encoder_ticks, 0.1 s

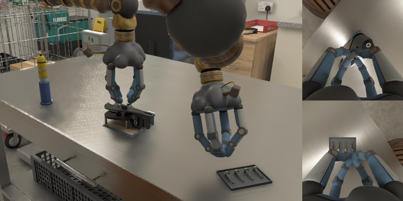R joints 67 49 -107 89 37 -103 -68, 521 -449 56, -26 -39 -88, -24 91 -33, 2, tips 0 -12 174, 9 -1 173, 0 10 173, -9 -1 172. L joints 17 53 -98 94 52 -86 -6, 531 -93 116, 0 2 -100, -4 100 2, 29, tips 0 24 178, 24 0 178, 0 -24 179, -24 0 179. Torso joints 513. Base. Camera -151 -767 488, 71 59 -37, 64 -77 1
2814,2608,830,3066,2472,881,1279,2,0,-12,174,9,-1,173,0,10,173,-9,-1,172,2237,2652,930,3112,2642,1064,1976,29,0,24,178,24,0,178,0,-24,179,-24,0,179,513,0,0,2048

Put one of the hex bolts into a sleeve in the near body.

2814,2608,831,3065,2472,881,1278,0,0,1,165,-12,0,158,0,-12,157,11,0,158,2236,2656,937,3120,2648,1054,1978,29,0,25,178,24,0,178,0,-24,179,-25,1,179,513,0,0,2048
